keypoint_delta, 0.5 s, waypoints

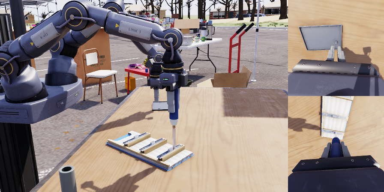R 89 289 884, 2 100 -1, 49 0 87, 30. L 52 416 1411, 0 100 0, -17 0 -99, 10. Base. Camera 1231, -1 27 96, 100 4 0

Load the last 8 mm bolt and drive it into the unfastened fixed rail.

R499493501515501526485501473 L500500500499500495501500504 B500500500
